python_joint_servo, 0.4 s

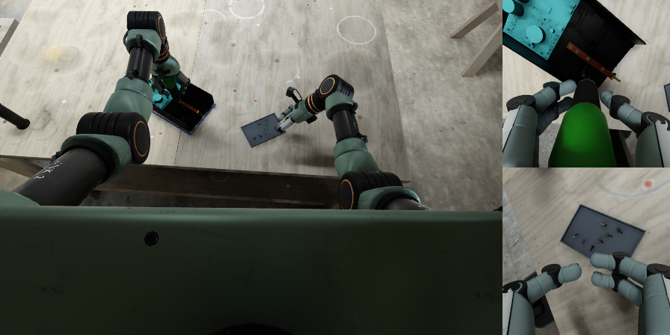R joints 24 -2 57 33 -79 29, 555 -91 96, 6 56 -83, 84 -48 -26, 9, tips 0 -14 129, 12 12 131, -12 13 131. L joints 44 2 47 0 -89 88, 636 262 169, 1 2 -100, 0 -100 -2, 29, tips 0 25 145, 12 -20 147, -12 -22 146. Torso joints 855. Base. Camera 111 1 830, 36 0 -93, 1 -100 0
right.servo_j([0.426, -0.030, 1.002, 0.581, -1.383, 0.504])
right.gripper.move(0.009)
right.move_thumb(0.000, -0.014, 0.129)
right.move_index(0.012, 0.012, 0.131)
right.move_middle(-0.012, 0.013, 0.131)
left.servo_j([0.763, 0.035, 0.812, 0.004, -1.555, 1.544])
left.gripper.move(0.029)
left.move_thumb(0.000, 0.025, 0.145)
left.move_index(0.012, -0.020, 0.147)
left.move_middle(-0.012, -0.022, 0.146)
torso.move(0.855)
base.move(0.000, 0.000, 0.000)

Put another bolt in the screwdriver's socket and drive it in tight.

right.servo_j([0.426, -0.030, 1.003, 0.581, -1.383, 0.505])
left.servo_j([0.769, 0.034, 0.805, 0.003, -1.564, 1.544])
left.gripper.move(0.030)
left.move_thumb(0.000, 0.024, 0.145)
left.move_index(0.012, -0.023, 0.147)
left.move_middle(-0.012, -0.023, 0.146)
